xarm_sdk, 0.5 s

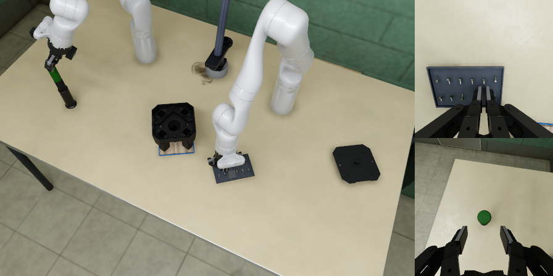R 436 -443 1033, 8 -49 -87, -99 -17 0, 58. L 449 238 806, 0 0 -100, 62 -79 0, 5. Camera 1017 433 1987, -47 -22 -85, -43 90 1
right.set_servo_cartesian([436.5, -442.5, 1033.3, 179.9, -29.9, -80.1])
right.set_gripper_position(582)
left.set_servo_cartesian([449.0, 238.0, 805.9, -180.0, -0.1, 38.0])
left.set_gripper_position(51)

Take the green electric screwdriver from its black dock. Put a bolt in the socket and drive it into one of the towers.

right.set_servo_cartesian([436.6, -444.2, 1031.2, 179.8, -29.9, -80.1])
left.set_servo_cartesian([449.9, 238.5, 800.6, -180.0, 0.0, 38.0])
left.set_gripper_position(75)
